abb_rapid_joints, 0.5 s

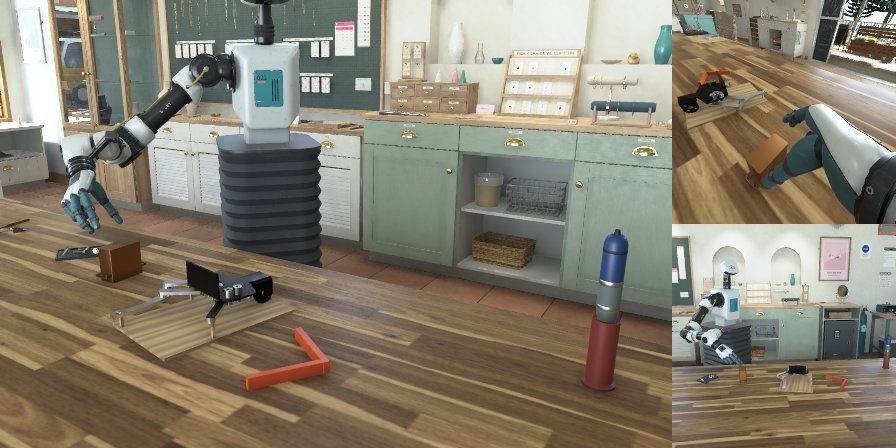R joints 13 49 95 60 -49 32, 557 -431 124, 30 49 -82, 93 -36 12, 94, tips 15 -6 125, 23 102 125, 6 103 125, -10 41 66, -21 39 60. Torso joints 308. Base. Camera 1915 -212 474, -94 21 -27, 22 98 0
MoveAbsJ [13.0,49.5,94.7,59.7,-48.6,32.1], vmax, fine, tool0;
g_MoveTo 93.6;
Set_thumb [15.0,-5.9,124.8];
Set_index [23.4,102.3,125.4];
Set_middle [6.3,103.0,125.5];
Set_ring [-10.2,40.7,66.3];
Set_little [-20.9,38.7,59.6];
Set_torso [308.0];
Set_base [0.0,0.0,0.0];

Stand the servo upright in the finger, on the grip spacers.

MoveAbsJ [23.6,46.2,87.7,67.7,-61.9,2.6], vmax, fine, tool0;
g_MoveTo 32.9;
Set_thumb [16.2,31.8,124.0];
Set_index [22.4,80.9,128.0];
Set_middle [6.3,81.7,125.1];
Set_ring [-10.2,40.6,61.3];
Set_little [-20.4,39.5,54.7];
Set_base [-0.1,-0.1,0.0];
